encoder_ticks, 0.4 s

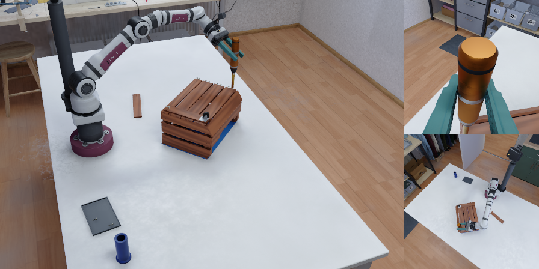R joints -17 52 47 -90 89 -114, 617 -35 323, 43 -77 -47, -87 -49 1, 31. Camera -82 -1475 1144, 28 74 -61, 94 -35 2
1859,2637,2588,1024,3063,749,31

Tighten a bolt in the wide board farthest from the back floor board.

1860,2640,2593,1024,3059,758,1
